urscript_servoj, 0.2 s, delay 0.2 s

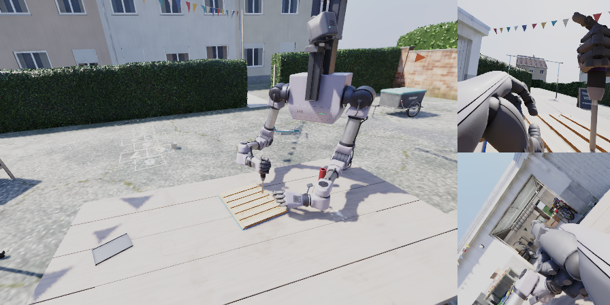R joints -8 16 112 108 -72 10, 351 -70 218, -45 89 6, 89 44 10, 0, tips 54 100 78, 21 35 63, 5 32 59, -11 29 52, -26 34 64. L joints -3 -7 92 81 -62 -48, 435 -23 67, 2 -88 -48, -77 29 -57, 3, tips 15 -34 108, 22 -59 109, 5 -44 74, -11 -40 66, -27 -37 59. Torso joints 468. Base. Camera 1262 371 734, -70 -59 -41, -63 78 -5
servoj([-0.1371, 0.2771, 1.9629, 1.8865, -1.2646, 0.1760]) # right
rq_move(255) # right
set_thumb([0.054, 0.100, 0.078]) # right
set_index([0.021, 0.035, 0.063]) # right
set_middle([0.005, 0.032, 0.059]) # right
set_ring([-0.011, 0.029, 0.052]) # right
set_little([-0.026, 0.034, 0.064]) # right
servoj([-0.0528, -0.1154, 1.6115, 1.4203, -1.0747, -0.8291]) # left
rq_move(248) # left
set_thumb([0.015, -0.034, 0.108]) # left
set_index([0.022, -0.059, 0.109]) # left
set_middle([0.005, -0.044, 0.074]) # left
set_ring([-0.011, -0.040, 0.066]) # left
set_little([-0.027, -0.037, 0.059]) # left
set_torso([0.468])
set_base([0.000, 0.000, 0.0000])

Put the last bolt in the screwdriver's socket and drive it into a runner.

servoj([-0.1368, 0.2754, 1.9488, 1.8939, -1.2678, 0.1651]) # right
set_index([0.021, 0.037, 0.061]) # right
set_middle([0.005, 0.036, 0.056]) # right
set_ring([-0.011, 0.030, 0.050]) # right
set_little([-0.026, 0.035, 0.062]) # right
servoj([-0.0535, -0.1158, 1.6133, 1.4194, -1.0749, -0.8279]) # left
rq_move(249) # left
set_thumb([0.016, -0.034, 0.108]) # left
set_base([0.000, 0.000, -0.0003])
